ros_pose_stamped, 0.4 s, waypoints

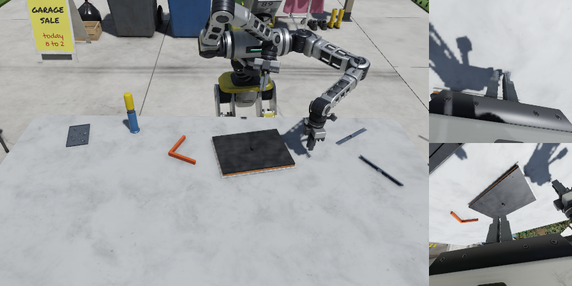R 265 -8 222, 50 -22 -84, 41 91 0, 4. L 472 168 40, 1 0 -100, 100 2 1, 11. Base. Camera 1444 -389 978, -74 11 -66, 14 99 0
right_pose: {position: {x: 0.2649, y: -0.0083, z: 0.2217}, orientation: {x: 0.199, y: 0.938, z: -0.060, w: 0.278}}
right_gripper: {position: 0.0036}
left_pose: {position: {x: 0.4716, y: 0.1684, z: 0.0401}, orientation: {x: 0.700, y: 0.714, z: 0.001, w: 0.002}}
left_gripper: {position: 0.0105}
base: {forward: 0.0000, left: 0.0000, turn_left: 0.000}

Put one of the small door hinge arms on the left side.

right_pose: {position: {x: 0.2650, y: -0.0082, z: 0.2219}, orientation: {x: 0.199, y: 0.938, z: -0.060, w: 0.277}}
right_gripper: {position: 0.0068}
left_pose: {position: {x: 0.4716, y: 0.1625, z: 0.0191}, orientation: {x: 0.696, y: 0.718, z: 0.001, w: 0.002}}
base: {forward: -0.0005, left: 0.0001, turn_left: 0.000}
